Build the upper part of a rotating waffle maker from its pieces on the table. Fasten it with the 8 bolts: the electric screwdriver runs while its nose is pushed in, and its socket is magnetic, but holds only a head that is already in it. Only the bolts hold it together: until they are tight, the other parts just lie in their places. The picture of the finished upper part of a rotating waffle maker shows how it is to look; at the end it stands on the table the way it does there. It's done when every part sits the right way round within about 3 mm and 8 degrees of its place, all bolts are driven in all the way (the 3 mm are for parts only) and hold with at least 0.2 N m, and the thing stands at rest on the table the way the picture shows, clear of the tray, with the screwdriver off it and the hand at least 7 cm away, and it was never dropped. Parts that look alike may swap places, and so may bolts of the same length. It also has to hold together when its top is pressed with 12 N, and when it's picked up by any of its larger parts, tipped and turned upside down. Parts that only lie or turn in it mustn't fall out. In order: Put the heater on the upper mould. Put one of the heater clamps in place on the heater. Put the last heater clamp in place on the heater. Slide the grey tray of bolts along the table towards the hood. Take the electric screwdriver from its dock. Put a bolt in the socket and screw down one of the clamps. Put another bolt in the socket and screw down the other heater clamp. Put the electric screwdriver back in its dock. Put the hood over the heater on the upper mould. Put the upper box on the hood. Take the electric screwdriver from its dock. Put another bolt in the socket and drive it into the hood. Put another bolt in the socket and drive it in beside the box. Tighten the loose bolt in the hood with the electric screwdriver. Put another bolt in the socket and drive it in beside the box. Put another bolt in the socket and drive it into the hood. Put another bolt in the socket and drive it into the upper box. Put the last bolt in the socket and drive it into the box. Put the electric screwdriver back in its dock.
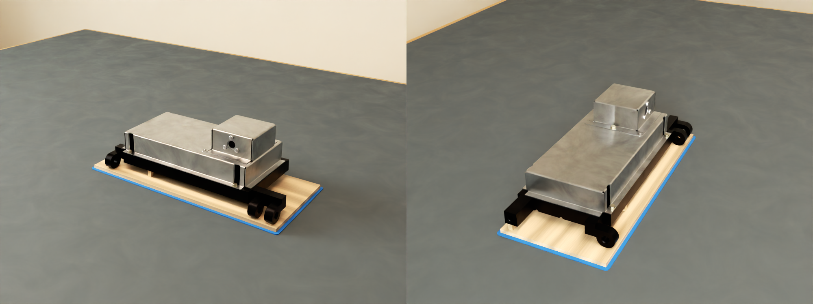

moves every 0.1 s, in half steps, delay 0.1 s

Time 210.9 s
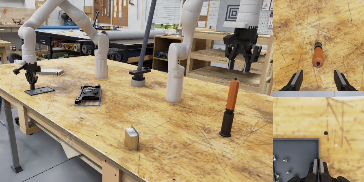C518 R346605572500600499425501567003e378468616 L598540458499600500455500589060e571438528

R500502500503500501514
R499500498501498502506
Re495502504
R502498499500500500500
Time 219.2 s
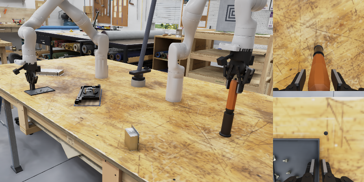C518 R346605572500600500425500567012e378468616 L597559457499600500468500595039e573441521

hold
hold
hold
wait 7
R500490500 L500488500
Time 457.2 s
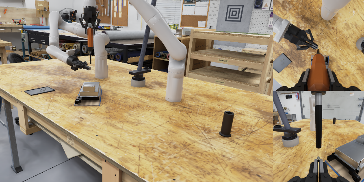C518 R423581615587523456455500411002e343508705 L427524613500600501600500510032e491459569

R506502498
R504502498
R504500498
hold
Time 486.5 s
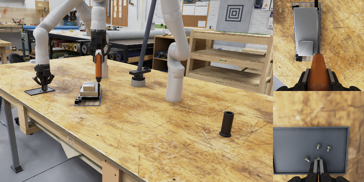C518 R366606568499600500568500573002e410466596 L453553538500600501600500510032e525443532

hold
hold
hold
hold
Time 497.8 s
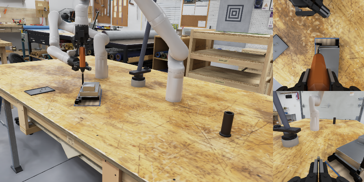C518 R424582615587523456455500411002e342507703 L422550578499600501600501510032e494457546

L500508500
L500508500
L500498500
hold
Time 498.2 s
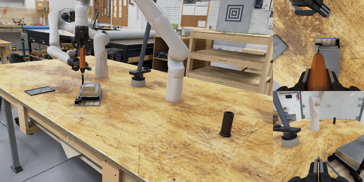C518 R424581615587523456455500411002e342507703 L422551578499600501600501510032e494457546

hold
hold
hold
hold
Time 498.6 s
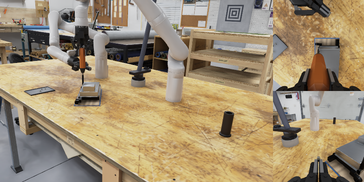C518 R424582615587523456455500411002e342507703 L422551578500600501600500510032e493457546

hold
L500500500
L500504500
L500510500
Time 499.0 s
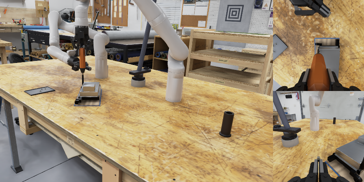C518 R424582615587523456455500411002e342507703 L422551578499600501600500510032e493457546

L500510500
L500514500
hold
L500510500
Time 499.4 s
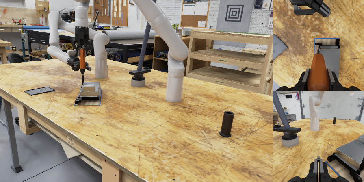C518 R424581615587523456455499411002e342507703 L422552578500600501600500510032e493457546

hold
hold
hold
hold
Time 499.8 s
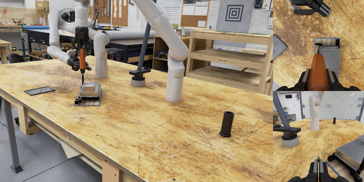C518 R424581615587523456455499411002e342507703 L422553578500600501600500510032e493457546

L500510500
L500512500
hold
hold
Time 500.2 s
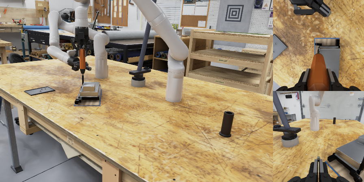C518 R424581615587523456455499411002e342507703 L422553578500600501600500510032e493457546

hold
L500512500
hold
hold
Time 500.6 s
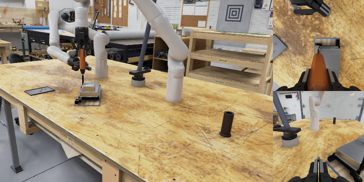C518 R424581615587523456455499411002e342507703 L422553578500600501600500510032e493457546

L500512500
hold
L500512500
hold
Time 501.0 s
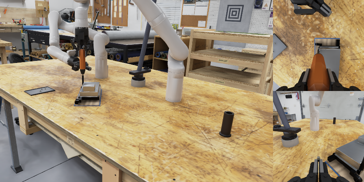C518 R424581615587523456455499411002e342507703 L422553578500600501599500510032e493457546

hold
hold
hold
hold
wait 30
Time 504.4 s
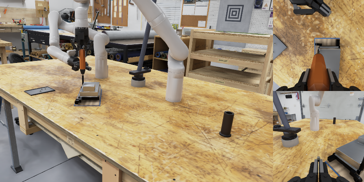C518 R424581615587523456455499411002e342507703 L422553578500600501600500510032e493458546

hold
L500508500
L500498500
L500488500
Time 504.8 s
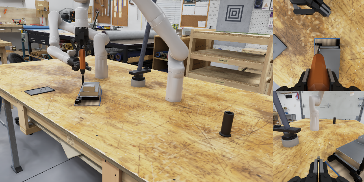C518 R424581615587523456455499411002e342507703 L422553578500600501600500510032e493458546

L500482500
L498466501
L497444503
L501434519
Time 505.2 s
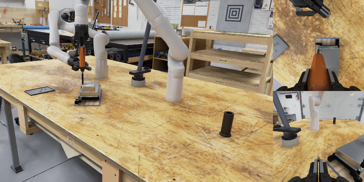C518 R424582615587523456455500411002e342507703 L422548578499600501600501510032e494457546

L505428537
L507426560
L511434573
L514446585
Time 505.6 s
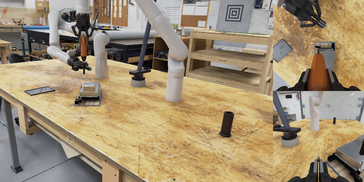C518 R424581615587523456455500411002e342507703 L423533587499600501600500510032e495455552

L513456590
L514464587
L512472577
L510480561
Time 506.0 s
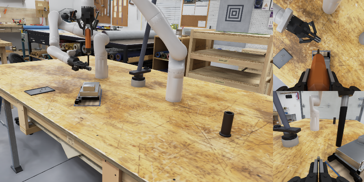C518 R424582615587523456455500411002e342507703 L426524605500600501600500510032e493457563

L508490544
L504498524
L501504508
L501504502
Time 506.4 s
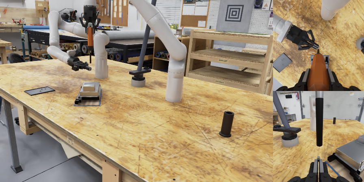C518 R424582615587523456455500411002e342507703 L427523613499600501600501510032e492459570

L500504500
hold
L499500498
hold
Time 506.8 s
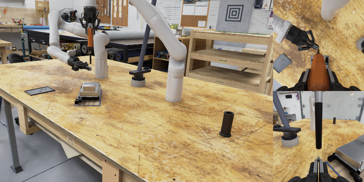C518 R424581615587523456455500411002e342507703 L427524613499600501600500510032e492459570

L500500500
hold
hold
hold
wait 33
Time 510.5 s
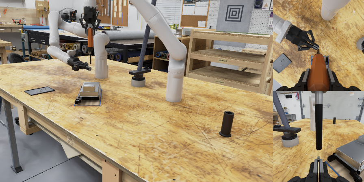C518 R424582615587523456455500411002e342507703 L427524613499600501600501510032e492458569

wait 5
L501502502
L503506501
L502510499
L500508500
L500508500
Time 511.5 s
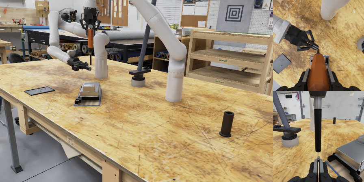C518 R424582615587523456455500411002e342507703 L428526613499600501600501510032e492458569

L500508500
R500498500 L499506498
L500504500
L500506500
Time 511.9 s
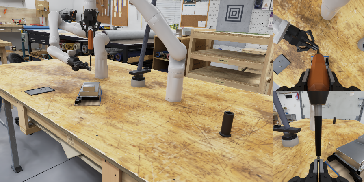C518 R424581615587523456455500411002e342507703 L427528613499600501600501510032e492458568

L500506500
L499508498
L500512500
R502498499499500498500 L500514500
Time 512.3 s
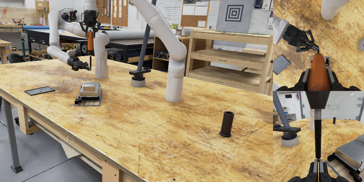C518 R424582615587524456455500411002e342507703 L427529613499600501600501510032e492458568

R503498501498500494500 L500514500
R503496501494500490500 L500512500
R502496499493500488500
R502496499495500487500 L500508500
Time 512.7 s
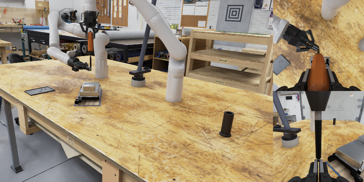C518 R424582615587521456455499411002e341510704 L427531614499600501600501510032e492458568

R502496499495500489500
R502498499494500490500 L500506500
L500500500
L498498501
